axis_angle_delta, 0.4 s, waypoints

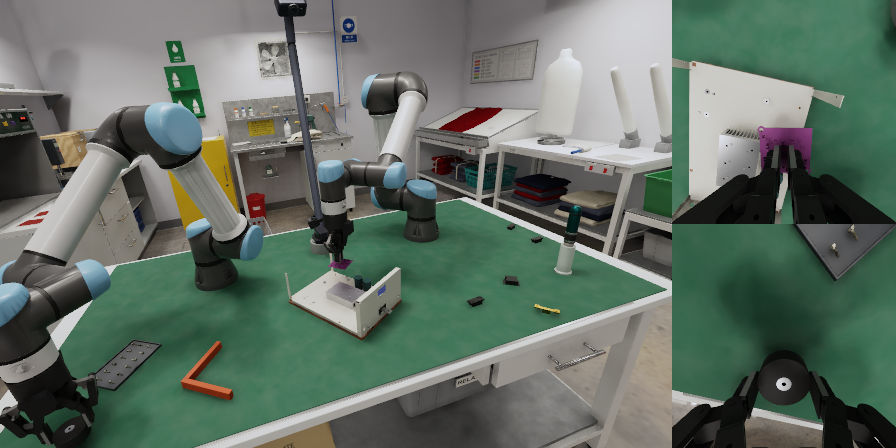R 602 -664 817, 0 0 -100, -26 97 0, 54. L 287 -14 878, 0 0 -100, -70 71 0, 7. Camera 1167 -251 1360, -89 24 -38, 29 95 -8

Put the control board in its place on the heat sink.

right position: 0.0 0.0 0.0; gripper: 4.5
left position: -0.6 -1.6 -2.9; rotation: -0.03 0.02 -1.00 11.8; gripper: 0.0
